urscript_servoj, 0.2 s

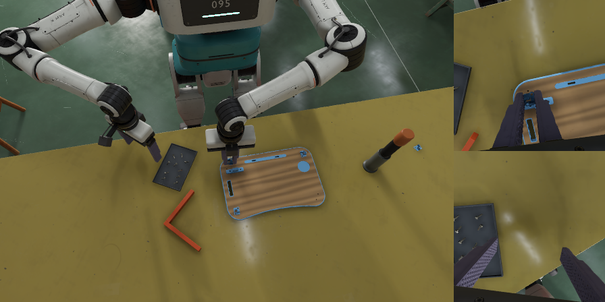R joints 74 69 -82 125 -99 88 97, 362 -289 50, 0 0 -100, -67 -74 0, 106. L joints 97 6 -107 84 -81 75 73, 445 -22 52, -1 0 -100, 5 100 0, 18. Torso joints 294. Base. Camera 806 -93 871, -43 7 -90, 16 99 0
servoj([1.2904, 1.2082, -1.4320, 2.1759, -1.7233, 1.5290, 1.6984]) # right
rq_move(44) # right
servoj([1.6860, 0.1022, -1.8705, 1.4718, -1.4177, 1.3050, 1.2790]) # left
rq_move(220) # left
set_torso([0.294])
set_base([0.000, 0.000, 0.0000])

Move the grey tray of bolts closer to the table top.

servoj([1.2877, 1.2077, -1.4334, 2.1749, -1.7257, 1.5256, 1.6981]) # right
servoj([1.6698, 0.0800, -1.9010, 1.4539, -1.4286, 1.2598, 1.2926]) # left
rq_move(227) # left
set_torso([0.295])
set_base([0.000, 0.000, 0.0003])
